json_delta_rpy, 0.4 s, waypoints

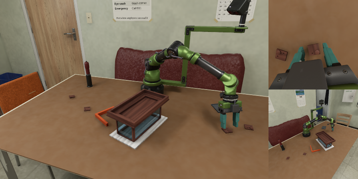R 327 487 45, 22 13 -97, 49 -87 0, 54. Camera 1206 332 625, -84 -33 -43, -35 94 -3

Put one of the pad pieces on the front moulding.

{"arm": {"position": {"x": -0.8, "y": 1.0, "z": -29.2}, "rotation": {"roll": 0.0, "pitch": 0.0, "yaw": 0.5}}}
